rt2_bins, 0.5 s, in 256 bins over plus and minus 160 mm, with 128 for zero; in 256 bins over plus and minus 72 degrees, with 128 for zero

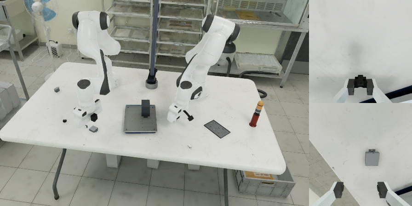R 611 -293 91, 0 -1 -100, -92 40 0, 61. L 410 226 39, -8 -11 -99, 85 -53 -1, 21. Camera 1648 196 1075, -80 -8 -60, -13 99 4

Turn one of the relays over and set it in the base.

0 128 128 128 128 128 128 61 129 128 118 95 147 125 195
